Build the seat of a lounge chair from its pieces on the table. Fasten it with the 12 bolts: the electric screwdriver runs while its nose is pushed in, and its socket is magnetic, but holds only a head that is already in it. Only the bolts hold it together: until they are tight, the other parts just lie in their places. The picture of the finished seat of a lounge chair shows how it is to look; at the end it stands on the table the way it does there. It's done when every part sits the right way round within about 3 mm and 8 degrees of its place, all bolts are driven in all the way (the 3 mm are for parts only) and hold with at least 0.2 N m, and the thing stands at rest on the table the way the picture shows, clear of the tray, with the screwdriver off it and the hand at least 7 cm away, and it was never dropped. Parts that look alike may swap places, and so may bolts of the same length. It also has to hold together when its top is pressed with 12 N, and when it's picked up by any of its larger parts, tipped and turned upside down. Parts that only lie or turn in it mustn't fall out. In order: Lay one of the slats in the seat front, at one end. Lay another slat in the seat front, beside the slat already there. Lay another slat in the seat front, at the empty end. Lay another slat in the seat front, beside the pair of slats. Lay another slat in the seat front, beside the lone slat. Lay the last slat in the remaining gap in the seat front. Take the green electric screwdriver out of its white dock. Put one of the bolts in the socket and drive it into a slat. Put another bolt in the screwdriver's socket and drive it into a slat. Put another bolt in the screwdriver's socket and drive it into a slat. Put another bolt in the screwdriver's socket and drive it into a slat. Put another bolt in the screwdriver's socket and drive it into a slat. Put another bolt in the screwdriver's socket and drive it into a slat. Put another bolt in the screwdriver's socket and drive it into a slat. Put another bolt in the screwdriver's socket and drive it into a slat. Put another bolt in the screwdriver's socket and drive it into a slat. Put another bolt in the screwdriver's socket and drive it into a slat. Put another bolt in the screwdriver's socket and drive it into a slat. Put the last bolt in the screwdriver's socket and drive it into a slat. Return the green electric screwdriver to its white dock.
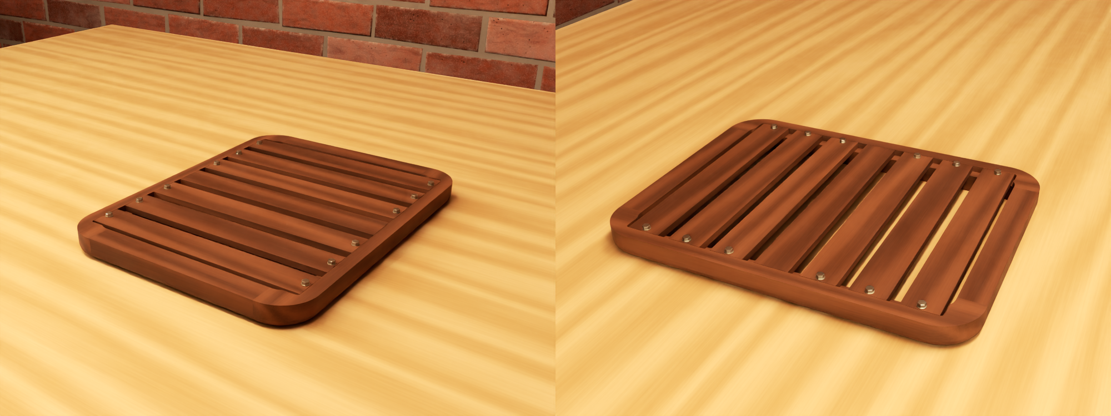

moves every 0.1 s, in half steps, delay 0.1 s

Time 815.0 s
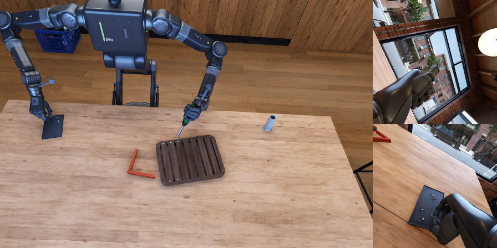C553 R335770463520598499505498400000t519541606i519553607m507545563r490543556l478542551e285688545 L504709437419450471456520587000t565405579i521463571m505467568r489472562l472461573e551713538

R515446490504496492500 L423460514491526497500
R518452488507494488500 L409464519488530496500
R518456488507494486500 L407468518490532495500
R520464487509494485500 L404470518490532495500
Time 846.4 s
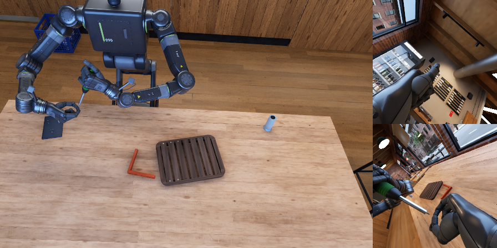C553 R387727444578527557555514418000t519542605i519553607m507545562r490543556l478542551e311723508 L404676462441469575554553565000t565405579i522464571m505467568r489472562l472461573e507718481

hold
hold
hold
hold
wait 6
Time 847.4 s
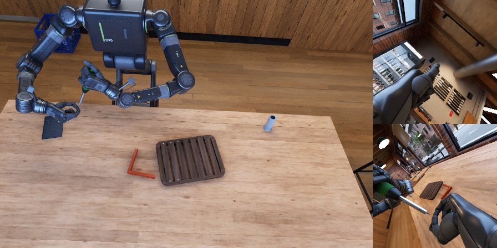C553 R387727444578527557555514418000t519542605i519553607m507545562r490543556l478542551e311723508 L404676462441469575554553565000t565405579i522464571m505467568r489472562l472461573e507718481

hold
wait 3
R501498502
R493500500
R479502497 L504498502
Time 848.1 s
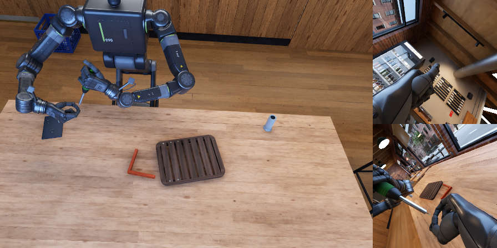C553 R387727444578527557555514418000t519542605i519553607m507545562r490543556l478542551e311723508 L404676462441469575554553565000t565405579i522464571m505467568r489472562l472461573e507718481

R461498492 L518504488502492499500
R446492490 L537510473503484498500
R446496497499508510500t499501499i501498498m500500502r500499502l500499501 L561520455507476496500
R453512512497518521500t499496501i500503500m500500504r500497504l501499503 L575524446507470496500
